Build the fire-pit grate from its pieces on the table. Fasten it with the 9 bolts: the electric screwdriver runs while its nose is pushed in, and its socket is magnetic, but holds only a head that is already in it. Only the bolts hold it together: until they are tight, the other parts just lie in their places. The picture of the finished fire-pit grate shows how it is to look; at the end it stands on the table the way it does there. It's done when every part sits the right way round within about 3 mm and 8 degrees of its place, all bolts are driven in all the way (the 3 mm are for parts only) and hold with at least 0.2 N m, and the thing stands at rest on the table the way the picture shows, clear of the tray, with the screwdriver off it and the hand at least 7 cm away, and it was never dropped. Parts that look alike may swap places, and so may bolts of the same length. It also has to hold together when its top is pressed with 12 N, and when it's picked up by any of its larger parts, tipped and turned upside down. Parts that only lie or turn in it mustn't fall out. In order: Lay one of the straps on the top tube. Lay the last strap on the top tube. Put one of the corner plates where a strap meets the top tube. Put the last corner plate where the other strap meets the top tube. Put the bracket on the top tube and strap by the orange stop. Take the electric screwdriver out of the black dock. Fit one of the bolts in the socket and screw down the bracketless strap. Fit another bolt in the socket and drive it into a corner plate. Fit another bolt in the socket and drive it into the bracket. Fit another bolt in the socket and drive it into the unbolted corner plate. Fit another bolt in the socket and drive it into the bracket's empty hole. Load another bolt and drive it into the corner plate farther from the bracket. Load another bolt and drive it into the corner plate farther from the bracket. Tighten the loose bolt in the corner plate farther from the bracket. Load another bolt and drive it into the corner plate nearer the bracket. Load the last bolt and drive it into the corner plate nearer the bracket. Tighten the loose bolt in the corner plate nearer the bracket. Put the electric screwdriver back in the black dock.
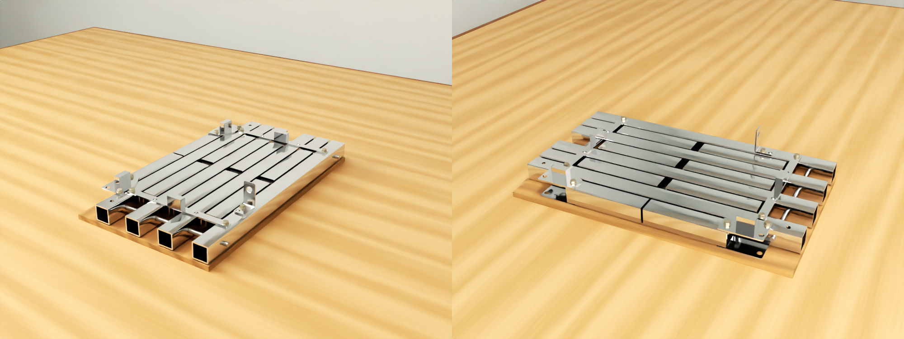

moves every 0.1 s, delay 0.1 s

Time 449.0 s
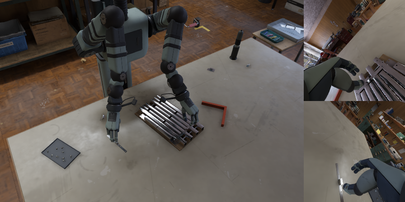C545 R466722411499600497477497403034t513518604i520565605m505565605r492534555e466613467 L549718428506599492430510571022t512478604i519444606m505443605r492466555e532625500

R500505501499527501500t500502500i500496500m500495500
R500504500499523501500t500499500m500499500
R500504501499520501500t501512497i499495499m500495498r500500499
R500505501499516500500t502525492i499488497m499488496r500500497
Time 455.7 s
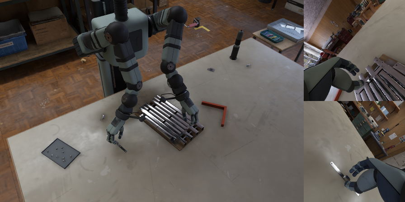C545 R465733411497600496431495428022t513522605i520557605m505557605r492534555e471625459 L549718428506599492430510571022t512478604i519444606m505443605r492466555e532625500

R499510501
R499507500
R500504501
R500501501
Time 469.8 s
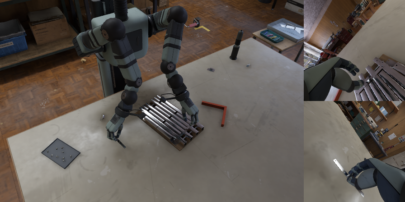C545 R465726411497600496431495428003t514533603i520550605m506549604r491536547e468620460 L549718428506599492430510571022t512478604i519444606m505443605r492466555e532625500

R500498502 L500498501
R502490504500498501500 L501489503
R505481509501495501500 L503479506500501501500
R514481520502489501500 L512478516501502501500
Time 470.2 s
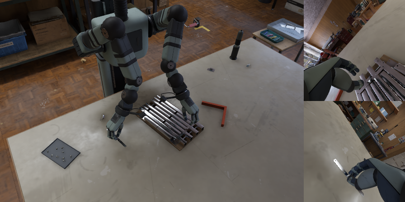C545 R466722413496600497434495425003t513533603i519549605m506549604r491536547e467617463 L549714428506600492431510571022t512478604i519444606m505443605r492466555e533622502

R523487531502483501500e498487515 L523482528502503501500e525482525
R528494535502477502500 L531487536502505501500
R529497535503473503500e500493511 L533491538502506502500
R527499534503471502500e498494506 L533493538503506502500
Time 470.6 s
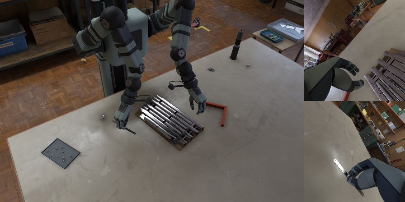C545 R477719426494600499460496409003t513533603i519549605m506549604r491536547e467612470 L561708442504600495435507576022t512478604i519444606m505443605r492466555e544614514

R525499533502471501500t500510496 L533492538503506502500
R523499530502472501500e497496503 L531492535503506502500
R524499529501472500500e496498498 L528492532502505502500
R524499529501472499500 L525494528502504501500
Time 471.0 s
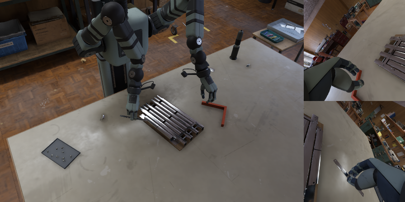C545 R487719439493600499500499400003t513533603i519549605m506549604r491536547e466610472 L574705456501600498442502581022t512478604i519444606m505443605r492466555e555610530

R523499530500471499500 L521495524502503501500
R523499532499471498500e500500500 L516497520501502501500
R524499532498472497500e499503494 L512496516
R524499531498474496500 L507498509501501500500
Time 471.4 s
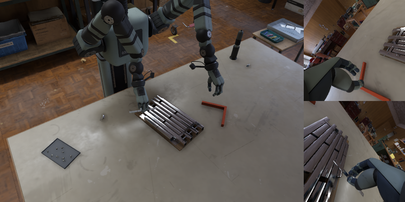C545 R498718452496600495541497409003t513533603i519549605m506549604r491536547e466609473 L582704465499600499444500583022t512478604i519444606m505443605r492466555e560610539

R523500531498475496500t501511496
R522503531498479496500e509508497
R519505528499483496500e512514492
R514510520499488497500e514518489 L499499500
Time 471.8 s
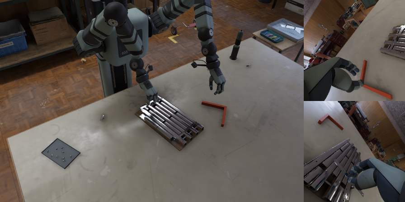C545 R509720465504600492568491427003t514533603i519550605m506549604r491536547e470612473 L582703466499600500445499583022t512478604i519444606m505443605r492466555e561610540

R508515512499493498500e515522487
R503517506500497499500e512523486
R500513502
R498508500e505511493
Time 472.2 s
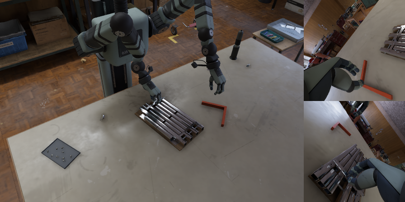C545 R510726467506599492571490431003t514533603i519550605m506549604r491536547e475620469 L583703466499600500445499583022t512478604i519444606m505443605r492466555e561610540

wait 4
R499499501
hold
hold
hold
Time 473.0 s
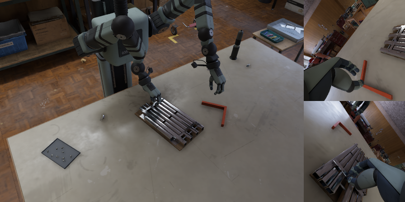C545 R510727467506599491571490430003t514533603i519550605m506549604r491536547e476622469 L582703466499600500445499583022t512478604i519444606m505443605r492466555e561609540

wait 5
Ri500496499
hold
hold
Ri499495498
hold
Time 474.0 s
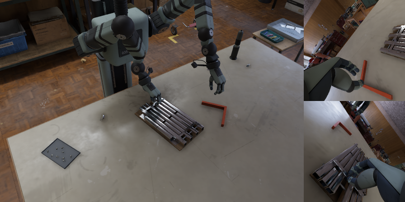C545 R510727467506599491571490430003t514534603i520550605m506549604r491536547e476622469 L582703466499600500445499583022t512478604i519444606m505443605r492466555e561609540

hold
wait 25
Rm499495498
hold
Ri499496499
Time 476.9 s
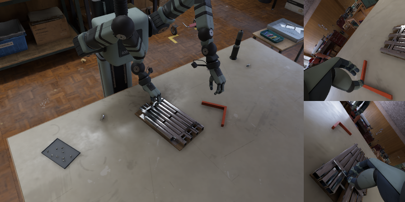C545 R510727467506599492571490430003t514534603i520550605m505549604r491536547e476622469 L582703466499600500445499583022t512478604i519444606m505443605r492466555e561609540

hold
Rt500511496
Ri500494498m500494497
hold
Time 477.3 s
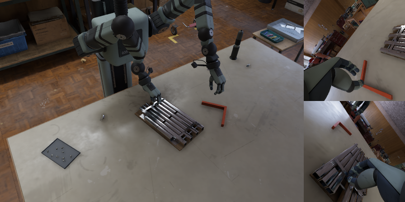C545 R510727467506599491571490430003t514534603i519551605m505549605r491536547e476622469 L582703466499600500445499583022t512478604i519444606m505443605r492466555e561609540

hold
hold
hold
Rt500511495
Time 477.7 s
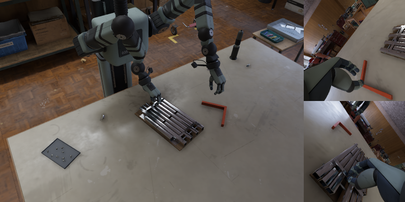C545 R510727467506599492571490430003t514534603i520550605m506549604r491536547e476622469 L582703466499600500445499583022t512478604i519444606m505443605r492466555e561609540

hold
hold
hold
hold
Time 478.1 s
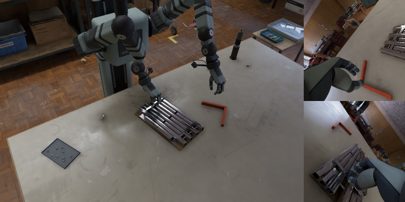C545 R510727467506599491571490430003t514534603i520550605m506549604r491536547e476622469 L582703466499600500445499583022t512478604i519444606m505443605r492466555e561609540

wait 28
Ri498494498
hold
hold
hold
hold
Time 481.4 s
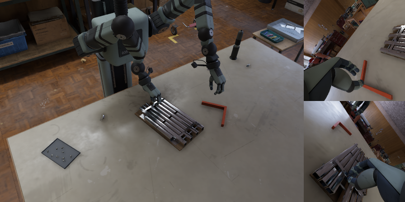C545 R510727467506599491571490430003t514534603i519550605m506549604r491536547e476622469 L582703466499600500445499583022t512478604i519444606m505443605r492466555e561609540

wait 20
Rt499511496
hold
hold
Ri500495499
hold
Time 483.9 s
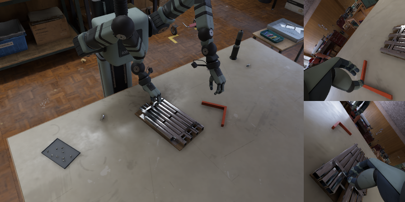C545 R510727467506599492571490430003t513534603i519550605m506549604r491536547e476622469 L582703466499600500445499583022t512478604i519444606m505443605r492466555e561609540

hold
hold
Rt500511495i499495498
hold
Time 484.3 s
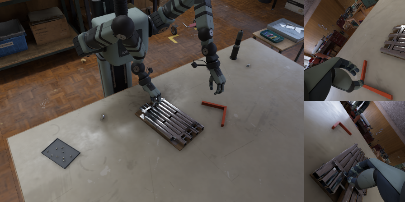C545 R510727467506599492571490430003t513534603i520550606m506549604r491536547e476622469 L582703466499600500445499583022t512478604i519444606m505443605r492466555e561609540

hold
hold
hold
hold
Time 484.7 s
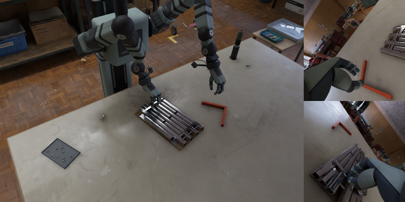C545 R510727467506599491571490430003t513534603i520550605m506549604r491536547e476622469 L582703466499600500445499583022t512478604i519444606m505443605r492466555e561609540

hold
hold
hold
hold
Rt501511496
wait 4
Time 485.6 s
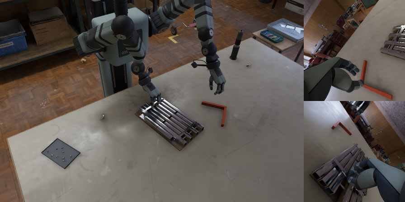C545 R510727467506599491571490430003t514534603i520550605m506549604r491536547e476622469 L582703466499600500445499583022t512478604i519444606m505443605r492466555e561609540

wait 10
R498500500500499499500
R498501500500498499500e497506489
R497502501500497499500
R497502501501497499500e495509484
